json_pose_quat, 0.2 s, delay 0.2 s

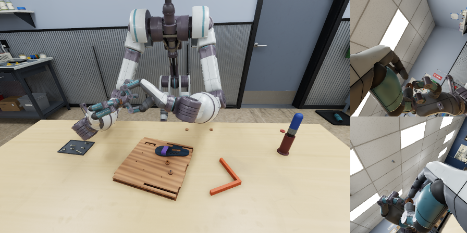R 722 -126 300, -33 88 33, 87 14 47, 5, tips 24 39 133, 27 73 136, 9 55 81. L 719 -123 303, 28 -93 -25, 40 35 -85, 12, tips 24 -35 133, 26 -81 134, 9 -54 87. Base. Camera 1233 127 550, -85 -9 -52, -8 100 -3
{"right": {"position": [0.722, -0.126, 0.300], "rotation": [0.526, -0.196, -0.543, -0.625], "gripper": 0.005, "thumb": [0.024, 0.039, 0.133], "index": [0.027, 0.073, 0.136], "middle": [0.009, 0.055, 0.081]}, "left": {"position": [0.719, -0.123, 0.303], "rotation": [0.240, 0.084, 0.785, -0.565], "gripper": 0.012, "thumb": [0.024, -0.035, 0.133], "index": [0.026, -0.081, 0.134], "middle": [0.009, -0.054, 0.087]}, "base": [0.000, 0.000, 0.000]}

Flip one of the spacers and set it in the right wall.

{"right": {"gripper": 0.000, "thumb": [0.024, 0.043, 0.132], "index": [0.028, 0.070, 0.133]}, "left": {"position": [0.722, -0.133, 0.300], "rotation": [0.237, 0.086, 0.778, -0.576], "gripper": 0.014, "thumb": [0.024, -0.034, 0.134], "index": [0.026, -0.083, 0.135], "middle": [0.009, -0.054, 0.093]}}
